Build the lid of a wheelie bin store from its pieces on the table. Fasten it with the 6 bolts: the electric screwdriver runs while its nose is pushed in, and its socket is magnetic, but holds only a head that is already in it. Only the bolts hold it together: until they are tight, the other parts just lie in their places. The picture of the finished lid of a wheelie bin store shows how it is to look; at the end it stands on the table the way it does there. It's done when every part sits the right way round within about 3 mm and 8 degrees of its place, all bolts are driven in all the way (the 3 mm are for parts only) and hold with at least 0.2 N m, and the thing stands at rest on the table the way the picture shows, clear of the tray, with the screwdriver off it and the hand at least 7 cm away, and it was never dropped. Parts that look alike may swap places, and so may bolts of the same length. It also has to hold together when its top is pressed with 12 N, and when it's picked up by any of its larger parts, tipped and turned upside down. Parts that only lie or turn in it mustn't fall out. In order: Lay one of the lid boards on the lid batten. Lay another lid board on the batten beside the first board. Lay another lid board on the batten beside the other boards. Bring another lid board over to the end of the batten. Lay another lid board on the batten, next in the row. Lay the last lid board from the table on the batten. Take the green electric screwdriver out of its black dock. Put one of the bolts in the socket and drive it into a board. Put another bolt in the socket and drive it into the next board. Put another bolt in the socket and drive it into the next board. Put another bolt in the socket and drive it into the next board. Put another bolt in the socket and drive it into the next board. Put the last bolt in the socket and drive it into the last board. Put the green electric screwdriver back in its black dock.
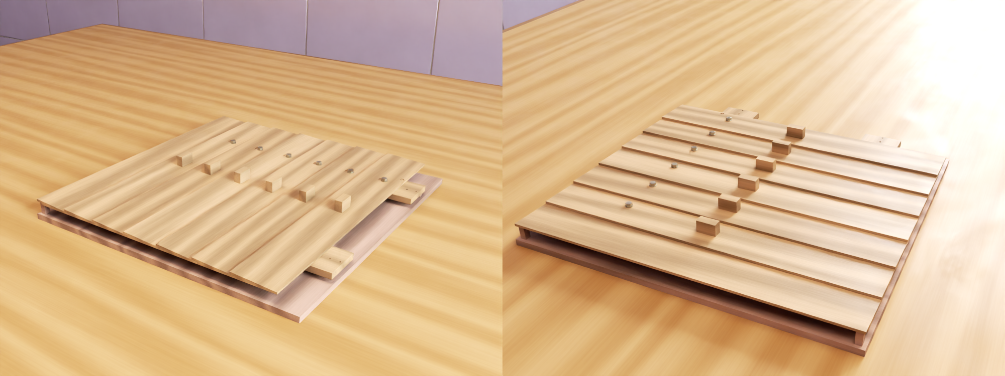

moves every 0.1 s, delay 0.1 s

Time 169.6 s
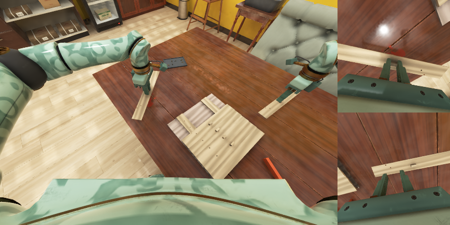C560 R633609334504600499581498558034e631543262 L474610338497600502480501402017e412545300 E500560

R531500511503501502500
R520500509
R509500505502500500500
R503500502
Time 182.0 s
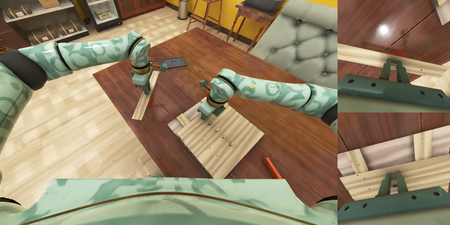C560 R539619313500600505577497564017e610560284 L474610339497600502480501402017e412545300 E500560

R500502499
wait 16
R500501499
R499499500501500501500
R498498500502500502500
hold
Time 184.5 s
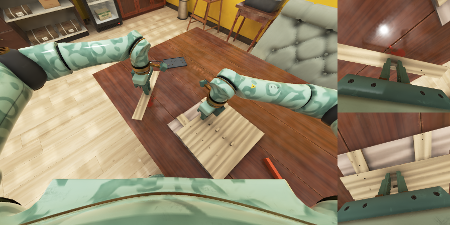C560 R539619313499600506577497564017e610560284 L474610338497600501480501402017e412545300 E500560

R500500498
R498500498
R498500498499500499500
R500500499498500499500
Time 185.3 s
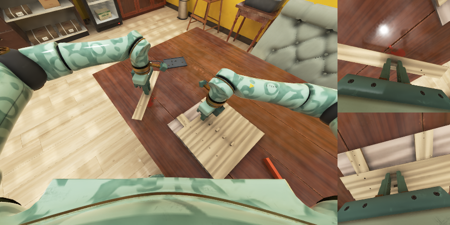C560 R539620313500600504577498564017e609560284 L474610338497600501480501402017e412545300 E500560

R500499499
hold
hold
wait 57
R500499499500500500517
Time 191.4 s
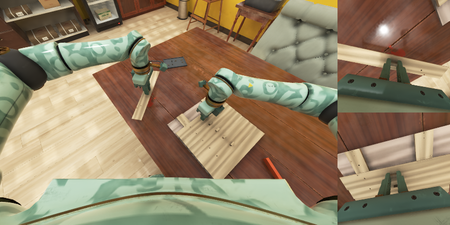C560 R539620313501600503577498564017e609560285 L474610338497600501480501402017e412545300 E500560

L498499497
L495499493
R500497500 L489500485
R500494500500500500532 L483500477
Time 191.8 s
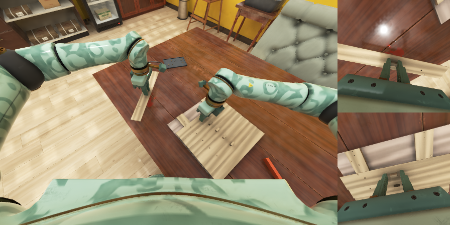C560 R539620313501600503577498564034e609560285 L472610337497600502480501402017e411545300 E500560

R502487500 L477500469
R506480500 L473500463
R514476502 L473500462499501501500
R523475503 L477500466
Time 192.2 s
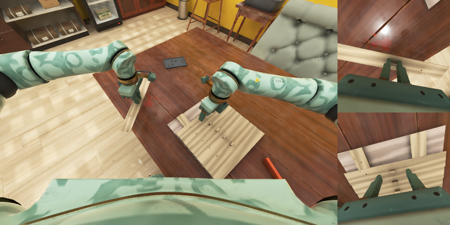C560 R541613313500600503577498564066e610557285 L463610323497600502480502402017e398545293 E500560

R533475503 L482500474
R540475504 L488500483
R544476505 L493500490
R545479505 L498500496500500500500
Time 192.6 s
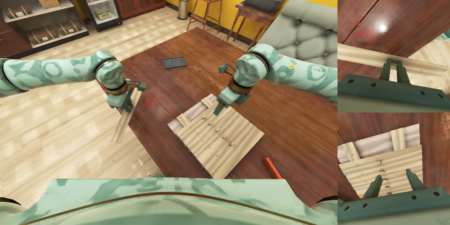C560 R556603315500600503577498564066e620549278 L456610313496600502479501402017e389544287 E500560

R546479505
R547478506
R548477506
R548478506
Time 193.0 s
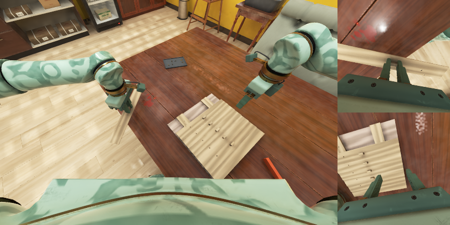C560 R576593318500600503577498564066e629542266 L456610313496600502479501402017e388544286 E500560

R547479505
R546480506
R547479506
R547478505
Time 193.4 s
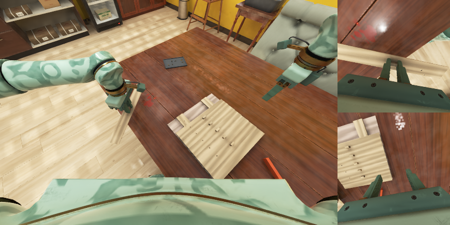C560 R596584321499600503577499564066e634537256 L456610313496600502479501402017e388544286 E500560

R546478504
R545479504
R546479505
R546480506
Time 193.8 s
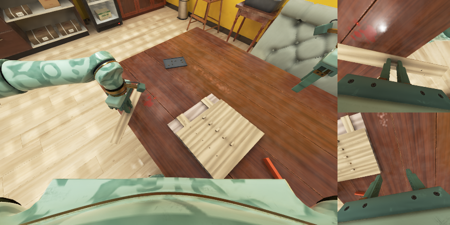C560 R616575323499600503577499564066e635534251 L456610313496600502479501402017e388544286 E500560

R546480506
R547480505
R544480504
R538482504
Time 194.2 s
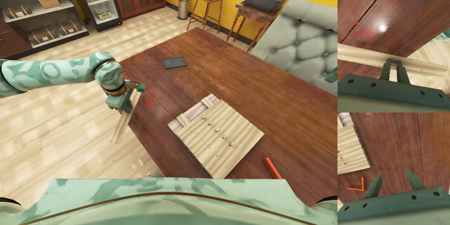C560 R636566326499600503577499564066e635531253 L456610313496600502479501402017e388544286 E500560

R529486504
R519490503
R510495502
hold
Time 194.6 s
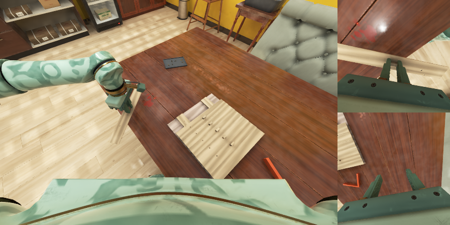C560 R647561327499600503577499564066e633528257 L456610313496600502479501402017e388544286 E500560

hold
R500499500
hold
hold
B500500494
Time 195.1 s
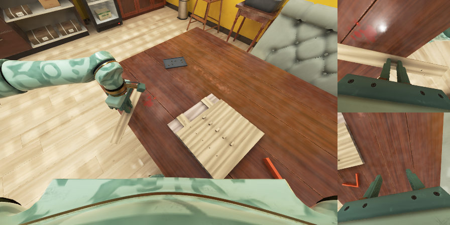C560 R647561328500600503577498564066e633527258 L456610313496600502479501402017e388544286 E500560

B500500484
B499500472
B499500460
B499500449
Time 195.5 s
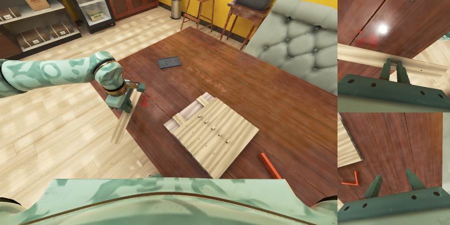C560 R647561328500600503577498564066e632527260 L456610313496600502479501402017e387544284 E500560

B499500440
B499501432
B499501427
B499500423
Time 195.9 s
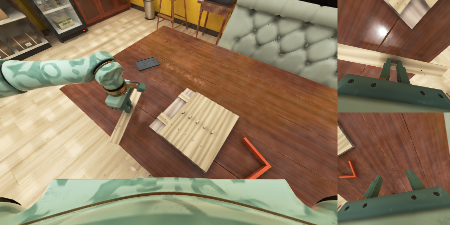C560 R647561328500600503577498564066e631527261 L456610313496600502479501402017e386544283 E500560

B499500423
B499501423
B499500427
B499500432
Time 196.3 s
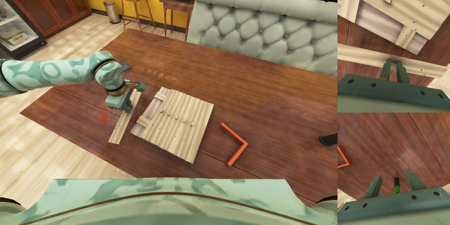C560 R647561328500600503577498564066e631527261 L456610313496600502479501402017e386544283 E500560

B499500439
B499500448
B499500458
B499500470
